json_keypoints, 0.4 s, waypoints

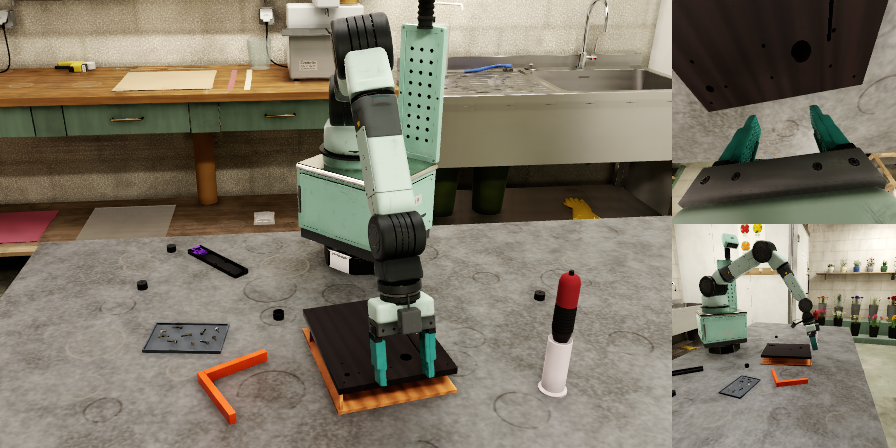R 410 388 77, 14 21 -97, -82 57 0, 70. Camera 1141 840 712, -71 -58 -40, -63 78 0
{"arm": {"points": [392.4, 362.4, 193.2, 446.5, 361.8, 77.0, 372.8, 413.4, 77.3]}}

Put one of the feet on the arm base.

{"arm": {"points": [386.0, 334.2, 234.6, 427.5, 337.8, 117.8, 378.4, 375.6, 118.0]}}
